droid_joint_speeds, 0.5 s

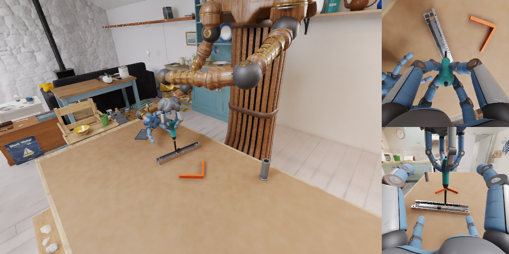R joints 76 27 -72 69 115 -97 34, 585 -262 160, 9 100 0, 70 -6 -71, 193, tips 0 -106 179, 107 0 179, 0 106 179, -107 0 179. L joints 12 75 -95 94 74 -86 4, 599 -118 226, -1 -1 -100, -19 98 0, 29, tips 0 25 178, 23 0 178, -1 -24 178, -26 1 178. Torso joints 453. Base. Camera 1161 658 737, -59 -65 -49, -71 70 -7

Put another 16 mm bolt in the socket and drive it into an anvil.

[0.00, -0.02, -0.05, 0.04, 0.00, 0.06, 0.01, 0.13, 0.000, 0.023, 0.001, -0.028, 0.000, 0.001, 0.000, -0.022, 0.001, 0.021, 0.000, 0.001, 0.00, 0.00, 0.00, 0.00, 0.00, 0.00, 0.00, 0.93, 0.000, 0.000, 0.000, 0.000, 0.000, 0.000, 0.000, 0.000, 0.000, 0.000, 0.000, 0.000, 0.001, 0.000, 0.000, 0.000]
